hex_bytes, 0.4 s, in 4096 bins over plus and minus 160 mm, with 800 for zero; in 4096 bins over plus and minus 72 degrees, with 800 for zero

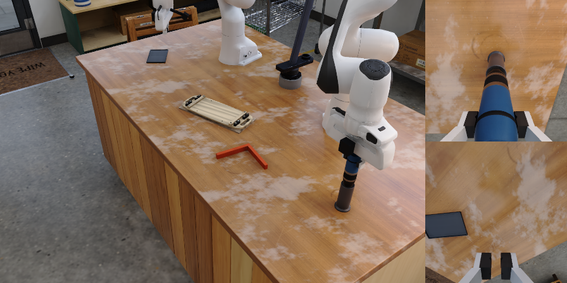R -221 698 1744, 0 100 0, -12 0 -99, 10. L 376 727 868, 2 100 2, 54 1 -84, 36. Camera 917, -1 60 80, 100 2 0

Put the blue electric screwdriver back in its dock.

800800800800800800E0880A800810800800800390
